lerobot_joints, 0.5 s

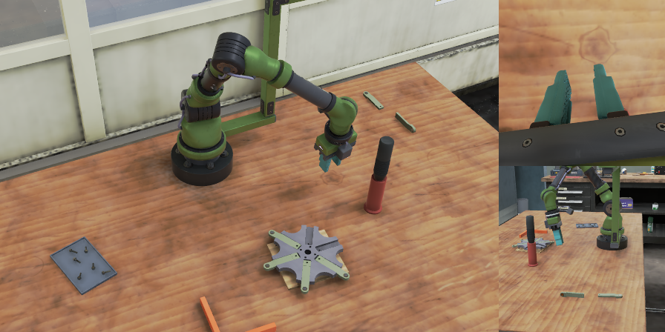R joints 8 32 61 115 -34 64 37, 227 265 95, -23 9 -97, -10 99 12, 29. Camera 1294 -541 1290, -65 35 -68, 45 89 3
{"j1.pos": 7.8, "j2.pos": 32.0, "j3.pos": 60.6, "j4.pos": 114.7, "j5.pos": -33.9, "j6.pos": 63.6, "j7.pos": 36.5, "grip.pos": 31}

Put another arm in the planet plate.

{"j1.pos": -10.6, "j2.pos": 37.7, "j3.pos": 56.8, "j4.pos": 106.8, "j5.pos": -29.1, "j6.pos": 60.7, "j7.pos": 58.3, "grip.pos": 31}
